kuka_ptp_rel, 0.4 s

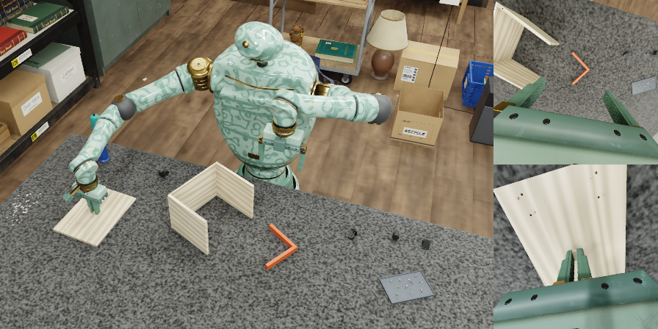R joints 83 50 -76 58 -130 98 -19, 599 -453 785, 0 0 -100, -6 -100 0, 8. L joints 138 39 -99 99 162 -123 103, 477 181 1105, 0 0 -100, 0 100 0, 110. Torso joints 230. Base. Camera 1575 439 2087, -71 -24 -66, -33 94 2

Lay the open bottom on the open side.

R: PTP_REL {A1 4.07, A2 3.03, A3 -1.10, A4 7.71, A5 -1.32, A6 5.77, A7 2.66}
R: GRIP(0.0)
